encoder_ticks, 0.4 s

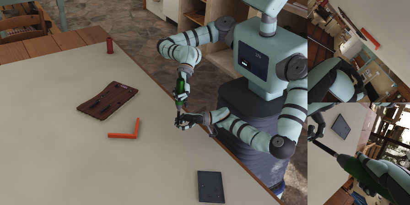R joints 80 36 -51 110 62 -77 -11, 562 40 280, 87 -3 -49, -7 98 -18, 0, tips 57 79 66, 17 29 71, 4 21 56. L joints 55 41 -77 117 -20 -72 32, 523 37 125, 98 20 -8, -20 98 -5, 0, tips 15 -32 90, 16 -43 91, 5 -36 59. Torso joints 205. Base. Camera 1101 883 1003, -39 -70 -59, -88 48 0
2955,2452,1467,3298,2754,1172,1921,0,57,79,66,17,29,71,4,21,56,2674,2517,1169,3375,1817,1224,2407,0,15,-32,90,16,-43,91,5,-36,59,205,0,0,2048

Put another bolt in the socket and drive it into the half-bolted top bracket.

2952,2453,1466,3300,2754,1171,1923,0,54,80,68,17,27,64,5,25,50,2674,2517,1169,3375,1817,1224,2407,0,15,-33,89,16,-42,91,5,-37,59,206,0,0,2048
